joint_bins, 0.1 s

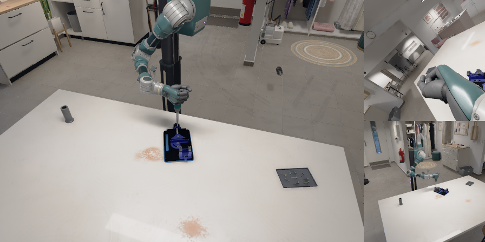R joints -42 5 55 118 119 -56 2, 272 -359 246, 65 75 -11, 76 -65 0, 0, tips 35 65 102, 20 39 67, 5 36 69, -9 30 67, -21 28 67. Torso joints 774. Base. Camera 733 -1169 886, -40 63 -66, 84 54 0

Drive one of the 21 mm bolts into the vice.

129 128 127 128 127 129 128 0 128 128 128 128 128 128 128 128 128 128 128 128 128 128 128 128 128 128 128
